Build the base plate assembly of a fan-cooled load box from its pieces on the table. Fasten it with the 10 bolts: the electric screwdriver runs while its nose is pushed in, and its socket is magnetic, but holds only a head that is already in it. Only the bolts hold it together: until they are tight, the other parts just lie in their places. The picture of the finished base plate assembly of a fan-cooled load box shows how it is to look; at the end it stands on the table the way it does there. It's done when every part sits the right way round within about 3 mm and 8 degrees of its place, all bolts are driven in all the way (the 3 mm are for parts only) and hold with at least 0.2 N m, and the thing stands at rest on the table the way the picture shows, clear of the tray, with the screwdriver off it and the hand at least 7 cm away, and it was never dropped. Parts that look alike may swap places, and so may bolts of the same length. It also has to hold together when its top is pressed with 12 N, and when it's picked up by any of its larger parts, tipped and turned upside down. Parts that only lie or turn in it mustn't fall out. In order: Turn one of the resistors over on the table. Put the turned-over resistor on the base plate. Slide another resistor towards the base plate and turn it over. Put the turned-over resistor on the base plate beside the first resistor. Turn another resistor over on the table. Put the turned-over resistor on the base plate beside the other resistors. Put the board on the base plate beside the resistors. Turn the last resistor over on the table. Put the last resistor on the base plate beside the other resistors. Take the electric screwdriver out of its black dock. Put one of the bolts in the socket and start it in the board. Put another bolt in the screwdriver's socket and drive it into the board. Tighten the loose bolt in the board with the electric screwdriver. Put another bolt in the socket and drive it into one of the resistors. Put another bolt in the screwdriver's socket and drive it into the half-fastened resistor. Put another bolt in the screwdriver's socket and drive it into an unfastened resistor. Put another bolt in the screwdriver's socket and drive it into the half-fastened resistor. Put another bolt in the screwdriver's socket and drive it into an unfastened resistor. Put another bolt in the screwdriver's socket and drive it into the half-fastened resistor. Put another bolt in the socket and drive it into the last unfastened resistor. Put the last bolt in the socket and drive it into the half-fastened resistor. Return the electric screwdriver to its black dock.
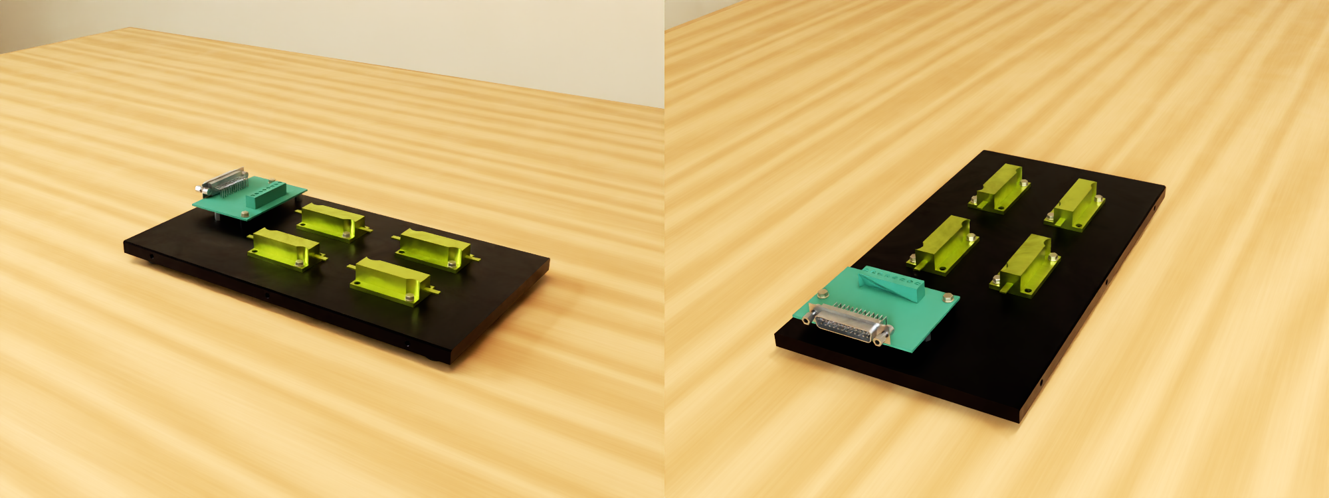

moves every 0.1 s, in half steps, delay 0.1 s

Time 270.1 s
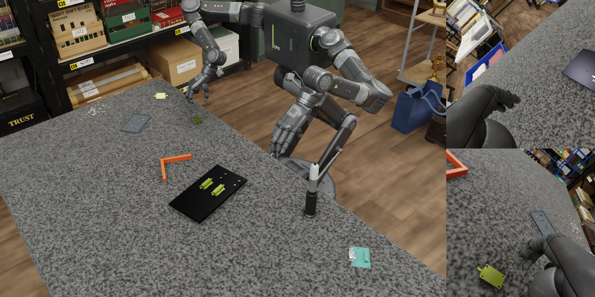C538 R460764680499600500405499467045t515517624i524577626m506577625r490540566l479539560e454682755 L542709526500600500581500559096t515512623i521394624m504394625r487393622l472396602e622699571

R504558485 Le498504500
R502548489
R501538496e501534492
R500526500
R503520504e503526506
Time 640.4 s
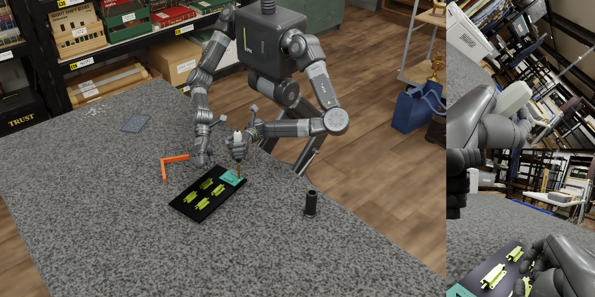C538 R475769564530582451455467417001t518535606i519559608m507544574r490540566l479539560e462738686 L488736557408491463462514591000t535436602i520461566m505462566r491466562l478468559e596734585

L498502500e497496496
L496502501
hold
L498502500
L498502498
Li501491493
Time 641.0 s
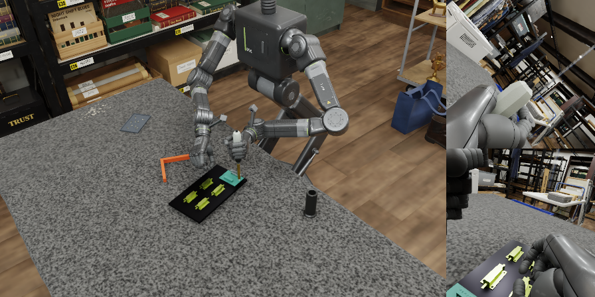C538 R475769564530582451455467417001t518535606i519559608m507544574r490540566l479539560e462738686 L487736557408492463462514591000t535436602i520461566m505462567r491466562l478468559e596733585

hold
L500500502l499493489
L503500506
L505500505
hold
hold
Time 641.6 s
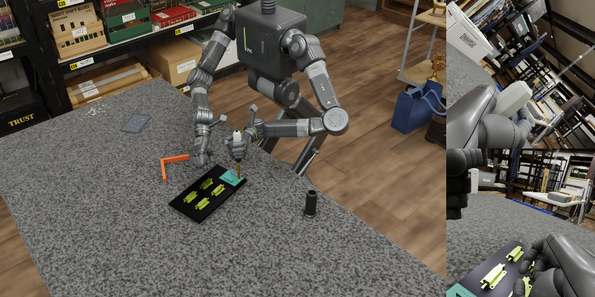C538 R475769564530582451455467417001t518535606i519559608m507544574r490540566l479539560e462738686 L488736557408491463462514591000t535436602i520461566m505462567r491466562l477468559e596733585

Ll500492489
hold
hold
Ll500492489
hold
hold
hold
hold
hold
Li501492492
Ll501492489
hold
hold
hold
hold
hold
hold
Ll500492489
hold
hold
hold
hold
hold
hold
Li501491493
hold
hold
hold
hold
Ll499493489
hold
hold
hold
Ll500492489
hold
hold
Lm500491491
Ll500492489
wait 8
Lm500491492
hold
Ll501492489
hold
hold
hold
hold
Ll500492489
hold
hold
Li500491492
hold
hold
hold
hold
Lm499491492
hold
hold
hold
Li501492492l500492489
hold
hold
hold
hold
hold
Ll499492489
Lm500491491
hold
Li501491493
Ll500492489
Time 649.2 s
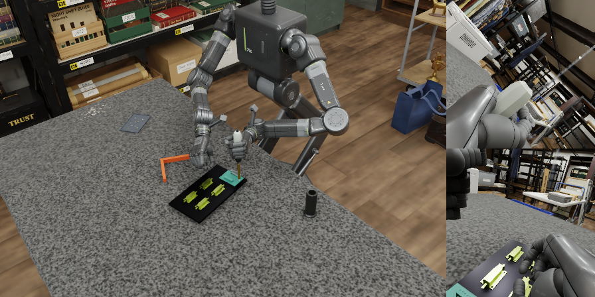C538 R475769564530582451455467417001t518535606i519559608m507544574r490540566l479539560e462738686 L488736557408491463462514591000t535436602i520461566m506462567r491466562l478468559e596733585

Ll500493489
hold
hold
Lm500491492
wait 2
L498502500
L498502498l501492489
L498502498
L498502498
L496502499
L496502499
